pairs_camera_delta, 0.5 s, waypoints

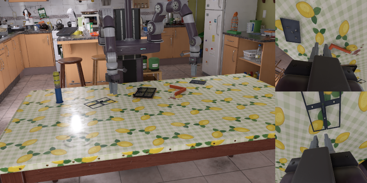R -154 3 1671, 3 94 33, -66 -23 72, 24. L 395 -127 1831, 3 94 33, -46 30 -83, 20. Base. Camera 602, -3 -94 -33

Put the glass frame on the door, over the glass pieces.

R: position x=+0 y=+0 z=+0 | L: position x=-1 y=+0 z=+0 | base forward=+21 left=-77 turn_left=+0.0
